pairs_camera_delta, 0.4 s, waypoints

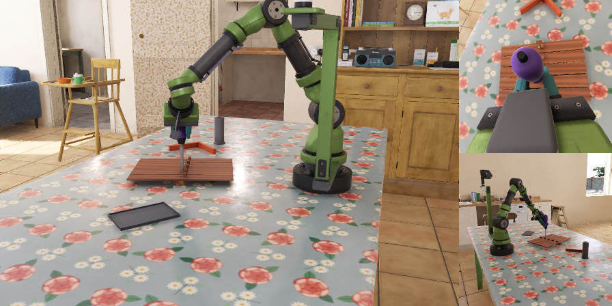R -143 -59 1282, -10 49 87, 99 -1 12, 30. Camera 426, 0 -96 -27

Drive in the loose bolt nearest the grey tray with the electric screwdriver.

position x=+1 y=+6 z=+3 rotation rx=+0.0 ry=+0.1 rz=-0.1 grip=-30
